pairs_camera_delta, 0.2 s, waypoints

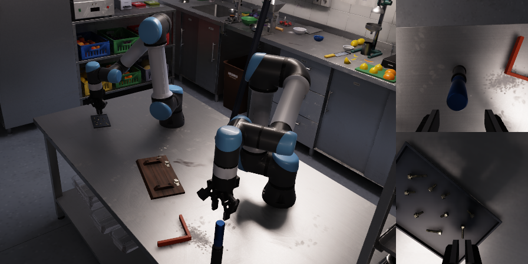R -579 -126 2337, -1 83 56, -87 -28 41, 7. L 74 253 1304, -6 86 51, -59 -44 68, 52. Camera 1892, 5 -87 -50

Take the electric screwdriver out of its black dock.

R: position x=+0 y=+0 z=+0 grip=+1 | L: position x=+1 y=+15 z=+1 rotation rx=-0.1 ry=-1.5 rz=-1.0
